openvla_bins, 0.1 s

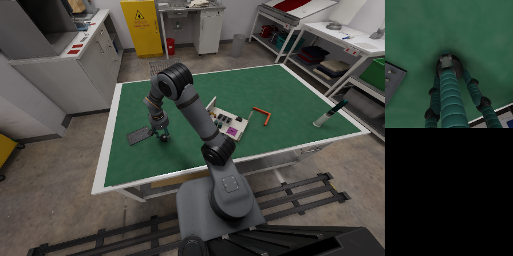R -181 57 832, 0 60 80, 93 -29 22, 54. Base. Camera 725, 0 -60 -80

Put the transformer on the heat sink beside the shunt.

128 126 126 128 128 128 94 128 128 128
